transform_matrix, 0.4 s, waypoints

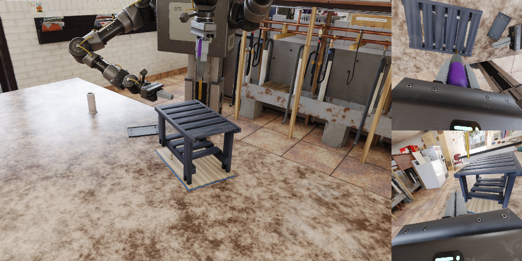R 368 1 185, 17 98 -9, 99 -17 0, 2. L 462 171 395, 3 -3 -100, -71 -70 0, 33. Base. Camera 1478 518 624, -85 -30 -44, -35 94 3
right matrix: 0.019 0.986 0.168 0.368 0.090 -0.169 0.981 0.001 0.996 -0.003 -0.092 0.185; gripper: 0.002
left matrix: 0.704 -0.709 0.029 0.462 -0.709 -0.705 -0.027 0.171 0.040 -0.002 -0.999 0.395; gripper: 0.033
base: 0.000 0.000 0.000

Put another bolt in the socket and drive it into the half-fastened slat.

right matrix: 0.019 0.986 0.168 0.367 0.089 -0.169 0.982 0.001 0.996 -0.004 -0.091 0.184; gripper: 0.000
left matrix: 0.705 -0.709 0.025 0.394 -0.709 -0.705 -0.031 0.049 0.039 0.004 -0.999 0.392; gripper: 0.000
